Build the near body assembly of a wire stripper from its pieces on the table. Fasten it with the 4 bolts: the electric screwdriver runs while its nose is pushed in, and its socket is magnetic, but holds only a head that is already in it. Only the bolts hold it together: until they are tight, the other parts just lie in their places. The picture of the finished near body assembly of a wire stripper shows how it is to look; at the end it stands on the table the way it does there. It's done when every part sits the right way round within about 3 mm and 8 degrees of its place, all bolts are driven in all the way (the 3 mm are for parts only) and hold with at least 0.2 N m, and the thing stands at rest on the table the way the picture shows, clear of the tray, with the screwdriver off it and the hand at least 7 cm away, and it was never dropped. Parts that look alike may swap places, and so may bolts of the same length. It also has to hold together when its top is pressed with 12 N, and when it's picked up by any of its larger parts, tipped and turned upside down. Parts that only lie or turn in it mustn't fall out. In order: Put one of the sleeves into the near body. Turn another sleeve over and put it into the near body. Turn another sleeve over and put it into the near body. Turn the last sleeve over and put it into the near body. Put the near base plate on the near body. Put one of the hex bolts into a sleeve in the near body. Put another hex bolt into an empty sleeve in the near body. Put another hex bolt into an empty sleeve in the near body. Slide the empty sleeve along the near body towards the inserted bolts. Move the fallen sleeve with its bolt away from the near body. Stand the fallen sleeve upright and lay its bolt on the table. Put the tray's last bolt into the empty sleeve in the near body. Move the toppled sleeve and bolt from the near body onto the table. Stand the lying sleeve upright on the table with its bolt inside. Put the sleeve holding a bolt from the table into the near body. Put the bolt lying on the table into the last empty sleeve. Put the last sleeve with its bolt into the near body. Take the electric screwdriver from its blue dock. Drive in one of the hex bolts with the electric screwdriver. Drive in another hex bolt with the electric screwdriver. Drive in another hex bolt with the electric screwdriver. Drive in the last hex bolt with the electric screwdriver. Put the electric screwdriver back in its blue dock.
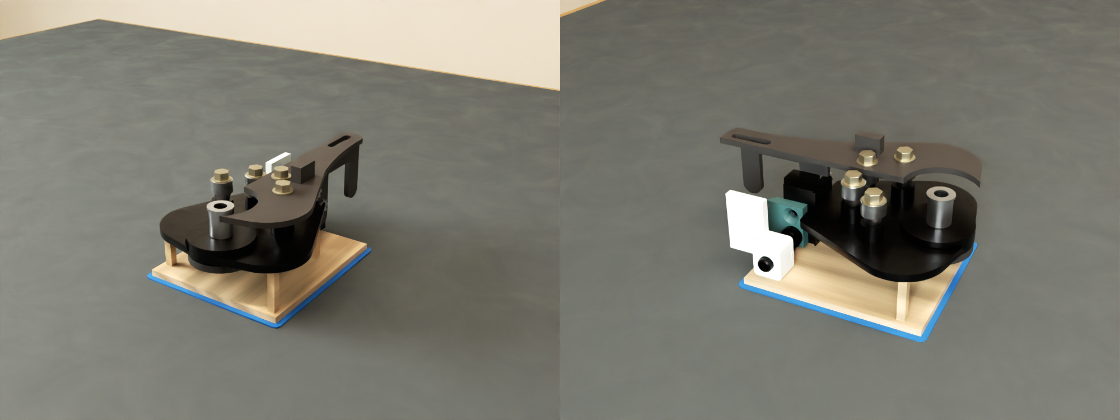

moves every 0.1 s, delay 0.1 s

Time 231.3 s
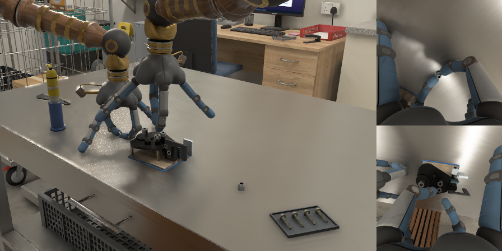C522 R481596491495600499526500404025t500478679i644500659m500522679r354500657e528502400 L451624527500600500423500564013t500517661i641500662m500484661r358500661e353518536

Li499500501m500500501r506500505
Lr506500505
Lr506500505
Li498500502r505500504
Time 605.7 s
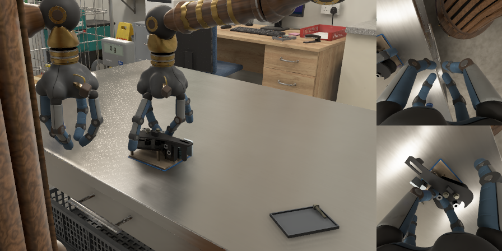C522 R484605496499600501420499560011t500485679i615500677m500516679r384500677e560504429 L434596463500600500482500402028t500524679i524500679m500476679r477501679e333536441

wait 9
R499500499
R498500499
R498499499m501489494
hold
Rm500489494
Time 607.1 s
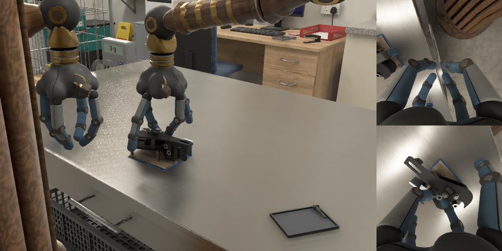C522 R484605496499600501420499560011t500485679i615500677m500516679r384500677e559504429 L434596463500600500482500402028t500524679i524500679m500476679r477501679e333536441

hold
hold
hold
hold
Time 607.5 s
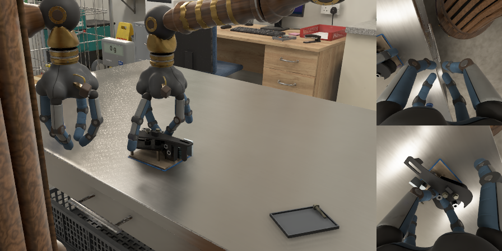C522 R484605496499600501420499560011t500485679i615500677m500516679r384500677e559504429 L434596463500600500482500402028t500524679i524500679m500476679r477501679e333536441

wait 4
Rm500490495
Rt500503498m500495497
Rt500499500m500499500
Rm500501500
Rt500499500m500502500
Rt500498500m500502500
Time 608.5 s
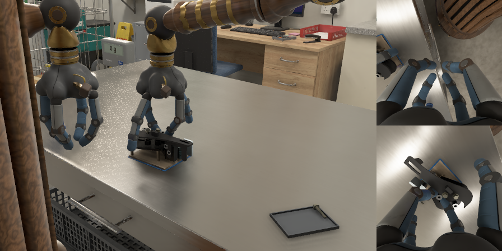C522 R484605496499600501420499560015t500483679i615500677m500517680r384500677e559504429 L434596463500600500482500402028t500524679i524500679m500476679r477501679e333536441

Rt500497500m500503500
Rt500496500i513500494m500504500r487500494
Ri520500489r480500489
Ri523500486r480500488
